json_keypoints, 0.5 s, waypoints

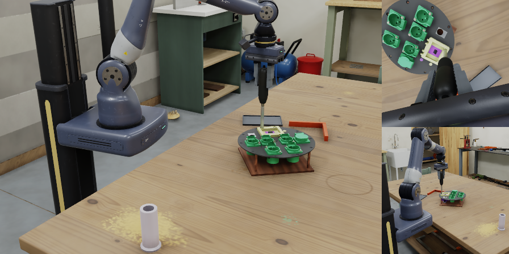R 510 143 227, 1 1 -100, -97 26 0, 31. Base. Camera 859 -1240 652, -37 85 -38, 92 39 -2
{"arm": {"points": [509.4, 142.3, 347.4, 534.8, 136.4, 227.5, 485.3, 149.6, 227.3]}, "base": [0.0, 0.0, 0.000]}

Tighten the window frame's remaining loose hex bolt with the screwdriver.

{"arm": {"points": [509.2, 142.1, 337.4, 519.3, 140.1, 217.5, 500.0, 145.3, 217.4]}, "base": [0.0, -0.2, 0.000]}
